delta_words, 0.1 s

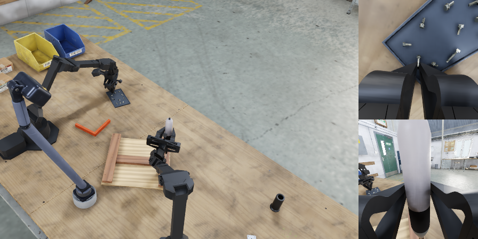R 67 1114 1101, 25 0 97, 97 -1 -25, 32. L -267 1324 1593, 0 100 0, -18 0 -98, 2. Camera 1339, 7 69 72, 99 -10 0

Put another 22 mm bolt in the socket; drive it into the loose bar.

R down 2 tipaway 0 close 10 L tipaway 0 close 2
